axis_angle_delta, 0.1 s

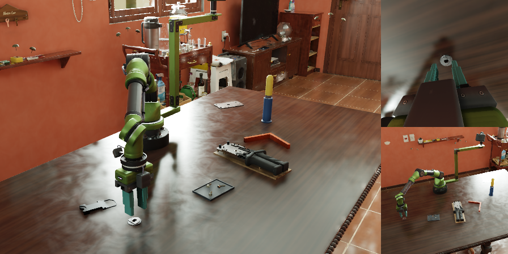R 341 -444 48, 0 0 -100, -11 -99 0, 36. Camera 1021 -1156 658, -54 76 -36, 82 58 1

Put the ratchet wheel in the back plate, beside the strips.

position: 0.0 0.0 0.0; rotation: 0.06 0.65 -0.76 0.2
